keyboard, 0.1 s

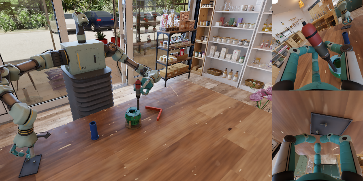R -553 652 570, -26 96 -5, -6 -7 -100, 14, tips 0 -15 133, 13 7 133, -13 7 133. L 18 454 884, -47 2 -88, -88 0 47, 21, tips 0 29 146, 6 -12 140, -5 -12 140. Base. Camera 1460, 0 46 89, 100 1 0

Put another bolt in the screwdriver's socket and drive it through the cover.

L> x15
